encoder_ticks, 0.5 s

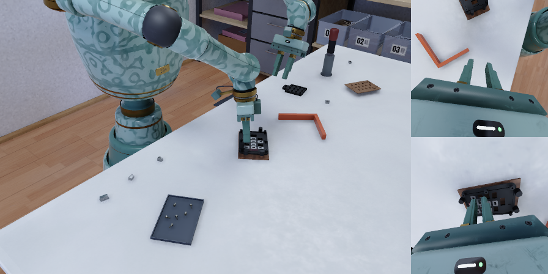R joints 91 -6 -124 74 -117 68 -148, 470 34 803, 16 -5 -99, -59 80 -14, 11. L joints 76 72 -90 109 -99 71 -81, 411 295 901, 0 -42 -91, -100 1 0, 28. Torso joints 338. Base. Camera 1016 -773 1446, -55 62 -55, 75 66 0
3079,1984,633,2890,720,2818,361,11,2916,2872,1030,3287,916,2853,1131,28,338,0,0,2048

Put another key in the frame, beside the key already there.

3065,1979,627,2874,717,2809,360,7,2916,2872,1030,3287,916,2854,1130,28,338,0,0,2048
